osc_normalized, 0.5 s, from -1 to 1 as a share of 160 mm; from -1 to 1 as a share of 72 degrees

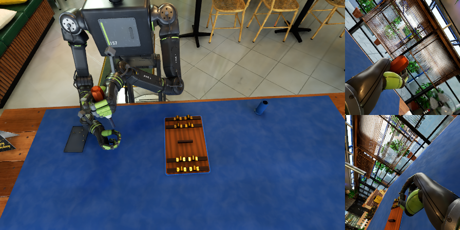R 537 -6 125, 7 100 6, 100 -7 0, 0, tips 18 39 106, 19 52 108, 7 45 63, -10 42 57, -22 41 52. L 570 -42 414, 64 -76 12, -76 -65 -8, 0, tips 35 -64 102, 20 -38 68, 6 -36 68, -9 -32 64, -22 -30 62. Base. Camera 860 225 824, -53 0 -85, 4 100 -2

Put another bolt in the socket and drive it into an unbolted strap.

[0.000, 0.000, 0.000, 0.000, 0.000, 0.000, 1.00, 0.000, 0.000, 0.000, 0.000, 0.000, 0.000, 0.000, 0.000, 0.000, 0.000, 0.000, 0.000, 0.000, 0.000, 0.000, -0.004, 0.003, -0.238, -0.009, 0.001, 0.010, 1.00, 0.000, 0.000, 0.000, 0.000, 0.000, 0.000, 0.000, 0.000, 0.000, 0.000, 0.000, 0.000, 0.000, 0.000, 0.000, 0.000, 0.000, 0.000]
